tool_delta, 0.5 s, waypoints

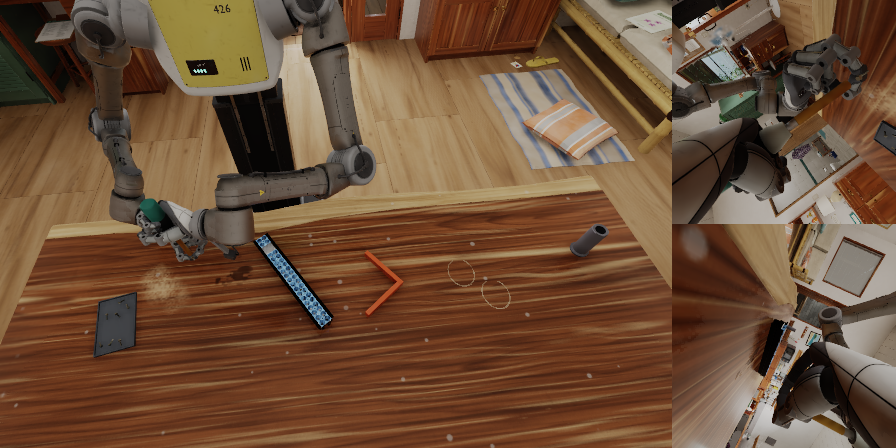R -386 781 431, 44 22 -87, 90 -3 44, 0, tips 19 45 123, 20 56 124, 7 47 72, -11 45 64. L -450 634 396, -87 10 -48, 48 -8 -88, 0, tips 22 -63 116, 22 -40 74, 6 -39 74, -10 -35 67. Base. Camera 869, -2 83 56, 100 2 0

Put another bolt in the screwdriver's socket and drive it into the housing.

R500500500t502505498i500496498m500500500r500499501 L500500500500501500500t501492495i500493486m501489490r499491490 B500500500
